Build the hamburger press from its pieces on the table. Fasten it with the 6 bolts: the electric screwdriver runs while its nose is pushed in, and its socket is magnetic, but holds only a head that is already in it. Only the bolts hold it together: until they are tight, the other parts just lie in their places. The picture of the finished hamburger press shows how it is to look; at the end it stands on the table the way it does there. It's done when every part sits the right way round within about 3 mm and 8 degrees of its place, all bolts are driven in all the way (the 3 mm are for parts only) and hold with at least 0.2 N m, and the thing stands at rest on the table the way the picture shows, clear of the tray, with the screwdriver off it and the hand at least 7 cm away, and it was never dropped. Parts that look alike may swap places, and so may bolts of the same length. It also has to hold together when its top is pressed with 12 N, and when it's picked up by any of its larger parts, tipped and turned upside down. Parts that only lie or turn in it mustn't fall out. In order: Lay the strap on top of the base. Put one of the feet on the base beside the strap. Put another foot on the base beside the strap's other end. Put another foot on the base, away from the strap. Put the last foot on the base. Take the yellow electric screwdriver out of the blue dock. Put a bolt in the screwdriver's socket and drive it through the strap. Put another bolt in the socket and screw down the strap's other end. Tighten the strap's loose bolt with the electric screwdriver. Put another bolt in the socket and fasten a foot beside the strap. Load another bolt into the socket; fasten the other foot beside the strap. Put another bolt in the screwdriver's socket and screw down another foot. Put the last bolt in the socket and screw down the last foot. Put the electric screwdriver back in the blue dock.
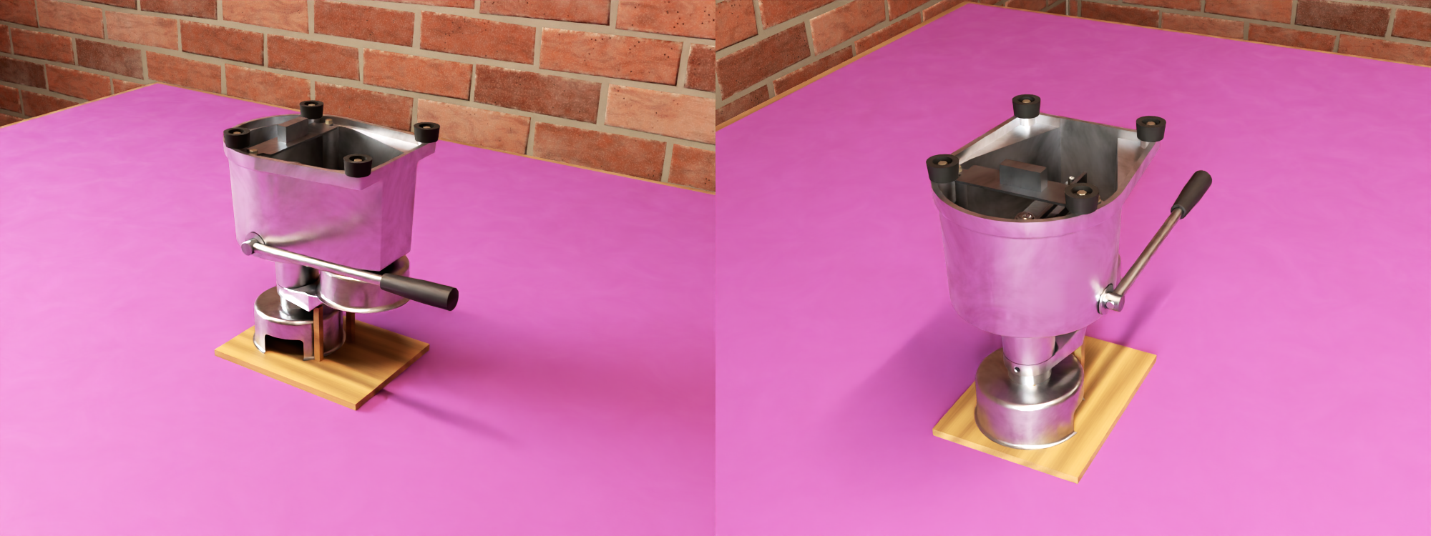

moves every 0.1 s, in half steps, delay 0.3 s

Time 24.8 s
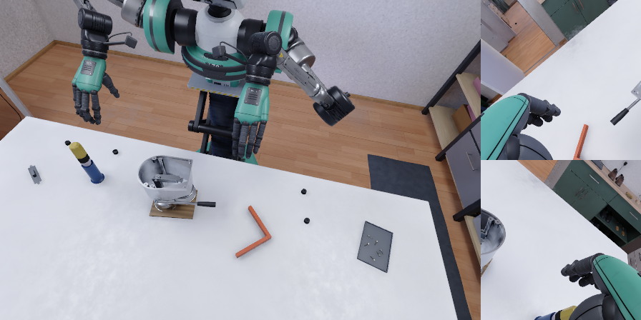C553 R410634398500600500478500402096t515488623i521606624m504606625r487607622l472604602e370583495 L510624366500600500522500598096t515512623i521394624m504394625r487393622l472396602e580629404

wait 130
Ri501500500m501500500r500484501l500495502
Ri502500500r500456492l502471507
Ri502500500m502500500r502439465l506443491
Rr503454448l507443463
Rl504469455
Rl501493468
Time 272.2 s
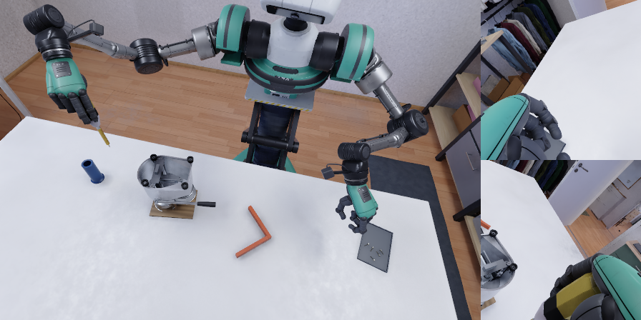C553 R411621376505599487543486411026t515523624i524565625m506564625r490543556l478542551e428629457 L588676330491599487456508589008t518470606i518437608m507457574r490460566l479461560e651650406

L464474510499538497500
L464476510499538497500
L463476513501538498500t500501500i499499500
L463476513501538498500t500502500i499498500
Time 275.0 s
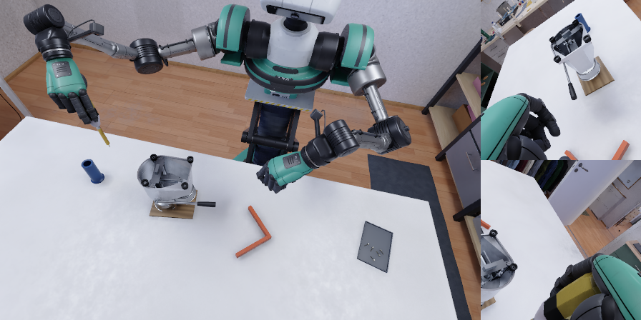C553 R411620376505599487543486411026t515523624i524565625m506564625r490543556l478542551e428629457 L533649346499600500600501506015t518474607i517432608m507457574r490460566l479461560e620639384

L463488512500538496500
L463486512501538496500
Rt502528491 L462488511500538496500e447462492
L463488512499538497500e453454495
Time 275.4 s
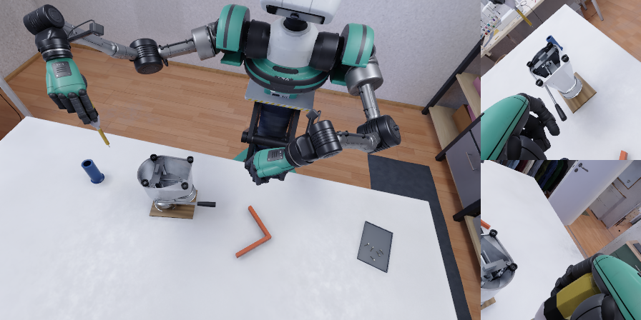C553 R411621376505599487543486411026t515523624i523565625m506564625r490543556l478542551e428629457 L525646349502600499598498478016t517475607i517431608m507457574r490460566l479461560e609635381

L465488512499536497500e453450499
Ri498484495 L472488513501530498500
L479492509501522498500e464468503
L488494504498512499500
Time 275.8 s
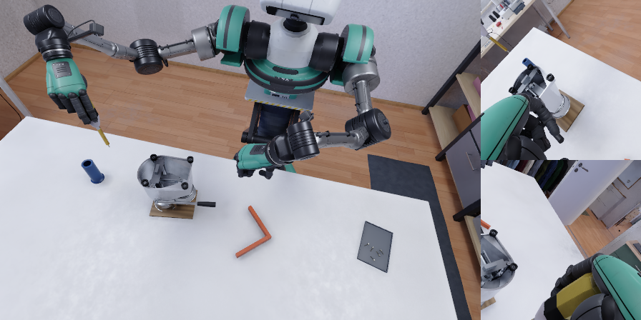C553 R411621376505599487543486411026t515524624i523565625m506564625r490543556l478542551e428629457 L517644351505600498588495452016t517475607i517431608m507457574r490460566l479461560e597627380

L496496499498504499500
hold
L502498501
hold
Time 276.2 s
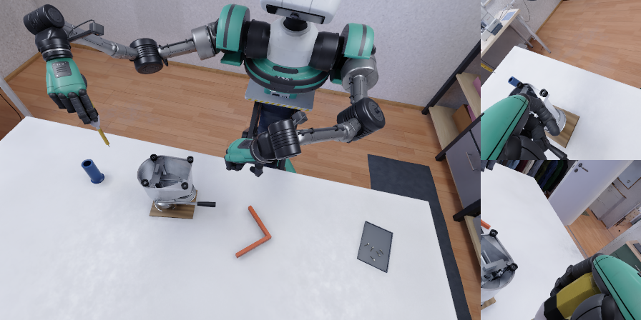C553 R411621376505599487543486411026t515524624i524565625m506565625r490543556l478542551e428629457 L512642353506600497578493438016t517475607i517431608m507457574r490460566l479461560e590620381

hold
hold
hold
hold
Lt499505500i499496500
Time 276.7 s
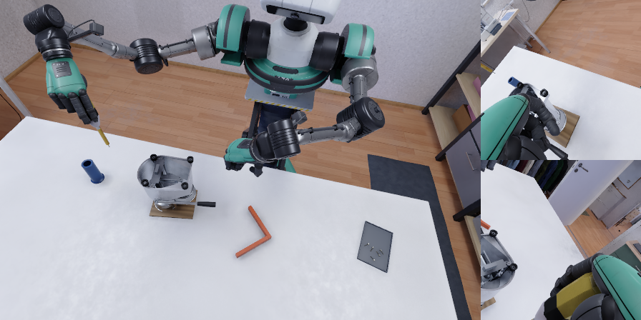C553 R411620376505599487543486411026t515524624i524565625m506565625r490543556l478542551e428629457 L512642352506600497578493438016t517475607i517431608m507457574r490460566l479461560e590620381

Lt499510501i499490500
Li499491501
Li499494501
hold
hold
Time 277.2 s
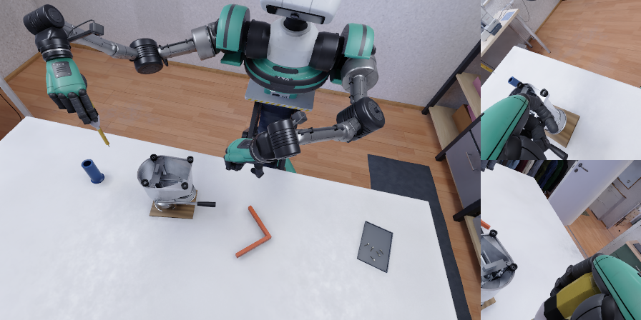C553 R411621376505599487543486411026t515524624i524565625m506565625r490543556l478542551e428629457 L512642352506600497578493438024t516480607i516426608m507457574r490460566l479461560e590620381

hold
hold
hold
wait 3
Lt500502504i500497505m499500504
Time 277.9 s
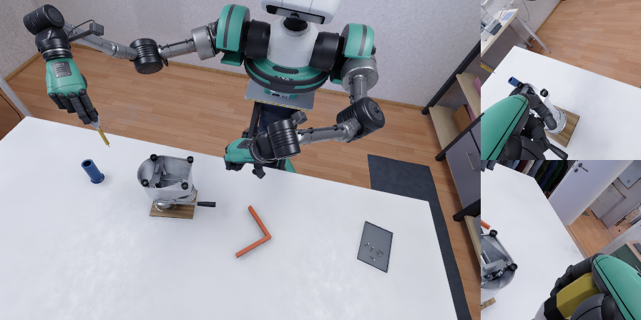C553 R411621376505599487543486411026t515524624i524565625m506565625r490543556l478542551e428629457 L512642352506600497578493438031t516485608i515421609m507457574r490460566l479461560e590620381

Lt502509512i502489513m498495522
Lt502518514i504480514m498472543
Lt497521510i505480508m501448543
Lt499516504m503449526
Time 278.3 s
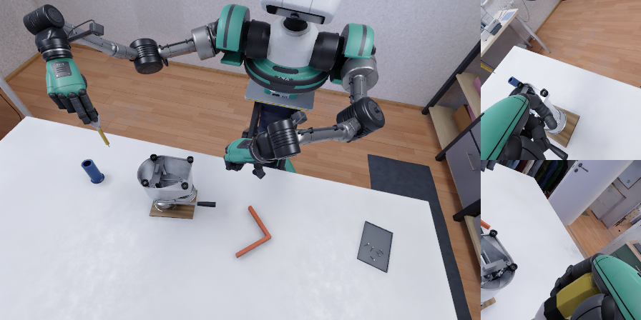C553 R411621376505599487543486411026t515524624i524565625m506565625r490543556l478542551e428629457 L512642352506600497578493438034t516486611i515418613m506457578r490460566l479461560e590620381

Lt500509500i504498501m501465507
Lt500504499i502499500m500483500
Li502499500
hold
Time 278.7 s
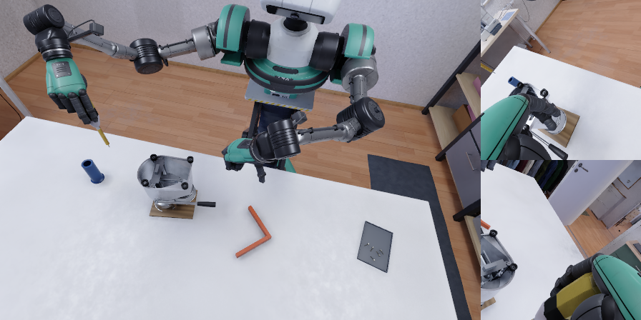C553 R411621376505599487543486411026t515524624i524565625m506565625r490543556l478542551e428629457 L512642352506600497578493438095t516510624i521395624m507405626r490460566l479461560e590620381

Li501499500 B500496500
B500486500
B500472500
B500462500
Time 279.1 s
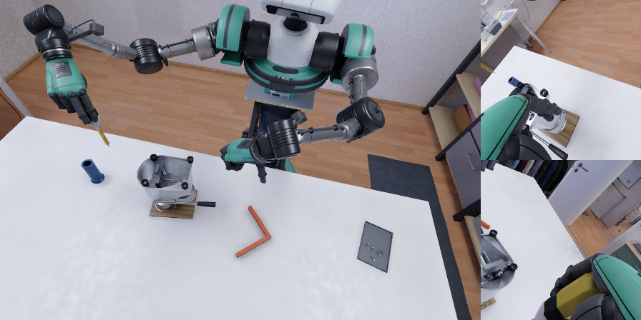C553 R411620376505599487543486411026t515524624i524565625m506565625r490543556l478542551e428629457 L512642352506600497578493438096t515512623i523394624m506394625r490460566l479461560e590620381

B500456500
B500456499
B500461500
B500472500
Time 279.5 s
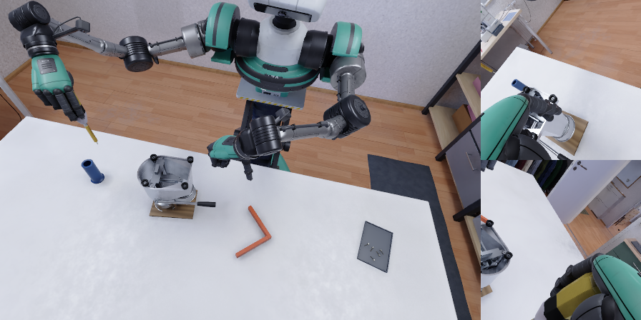C553 R399620378505599487543486411026t515524624i524565625m506565625r490543556l478542551e418629459 L500642355506600497578493438096t515512623i524394624m506394625r490460566l479461560e580620383

B500486500
hold
hold
Rt503528490
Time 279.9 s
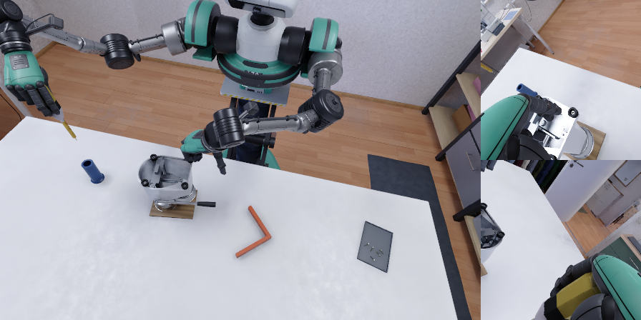C553 R384621382505599487543486411026t515524624i524565625m506565625r490543556l478542551e402629463 L485642358507600497578493438096t515512623i524394624m506394625r490460566l479461560e564620386

hold
Ri497483494
hold
Rt504528491
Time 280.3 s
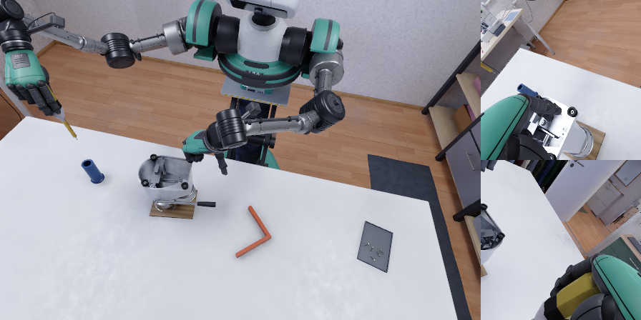C553 R385620381505599487543486411026t515524624i524565625m506565625r490543556l478542551e401629463 L487642358506600497578493438096t515512623i524394624m506394625r490460566l479461560e564620386

Ri498484495
hold
hold
Rt503529491 Lt500498501i500501500
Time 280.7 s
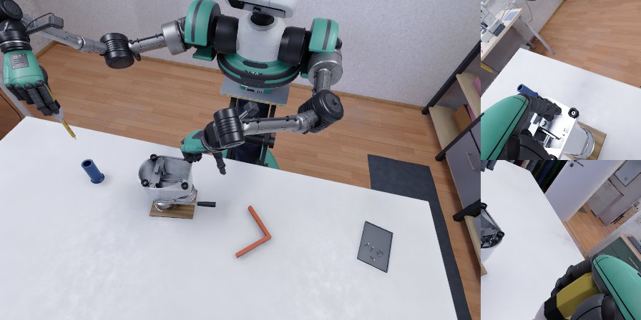C553 R385620382505599487543486411026t515523624i523565625m506564625r490543556l478542551e401629463 L486642358506600497578493438096t515512623i524394624m506394625r490460566l479461560e563620386

L495500502500498500500t500488502i500506501m500506500
L486500503500494500500t500483502i500511501m500512500
Rt502528491 L472500506499486502500i500514501m500512500
L456500509499476504500t500491500i500512500m500512500
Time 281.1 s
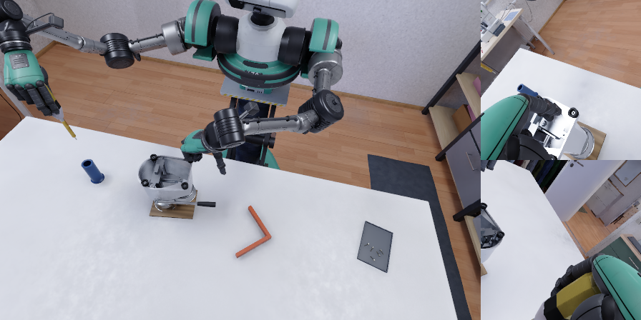C553 R385621382505599487543486411026t515523624i523565625m506564625r490543556l478542551e401629463 L486642358506600497578493438096t515511623i523395625m506394625r490460566l479461560e564620386

L441502509500468504500t500491500i500511500m500512500
L428504509500464504500t500489500i500511500m500512500
L422506507500464504500t500490500i500512500m500512500
L424504509500464504500t500491500i500512500m500512500e469490509
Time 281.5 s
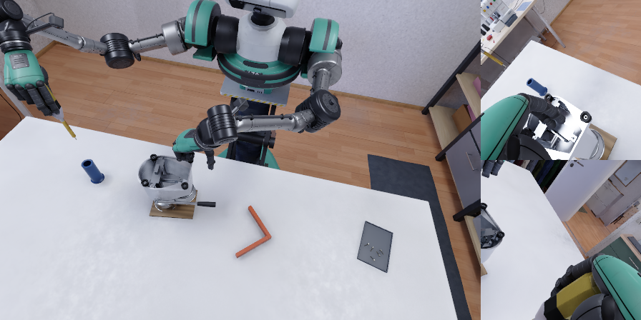C553 R385621382505599487543486411026t515523624i523565625m506564625r490543556l478542551e401629463 L479643359505600498586494449068t515494625i523412626m506410625r490460566l479461560e561620387

L424502509499462504500t500491500i500507500m500511500e473478509
L424500509498462506500t500498500i500506500m500505500e472468511
L431508508498468506500t500496500m500504500e474472511
L443522510498474506500t500495498i500504499m500503499e479482509
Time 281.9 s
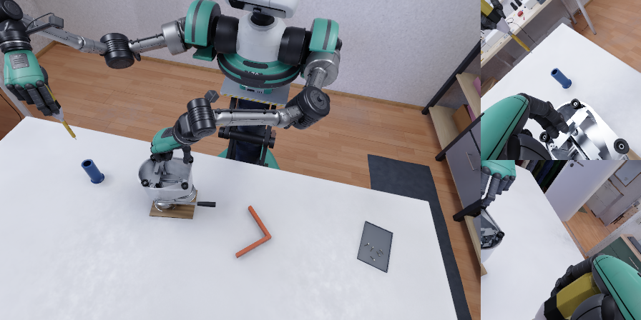C553 R385621382505599487543486411026t515523624i523565625m506565625r490543556l478542551e401629463 L463644361503600500596497472041t515481625i523426626m506425626r490460566l479461560e554620389

L463532507499482504500t501486497i500507499m500507498r500499498l500500498
L484524502t500499500i501500500m501500500r500499500l499500500e497498501
L498518499i500498501m500498501r500500501l500500501
Ll500500501
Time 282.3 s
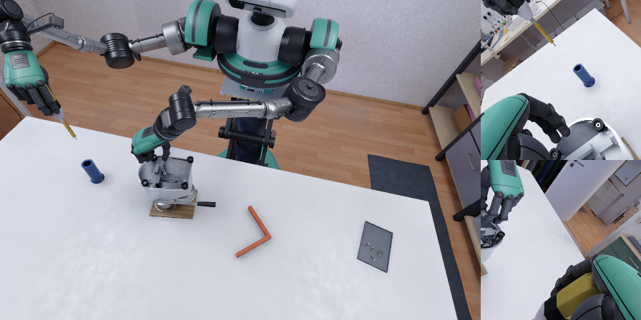C553 R385621382505599487543486411026t515523624i523565625m506565625r490543556l478542551e401629463 L449647363501600500600499494028t515475624i523432625m506431625r490460566l479461559e548614391

hold
hold
hold
hold
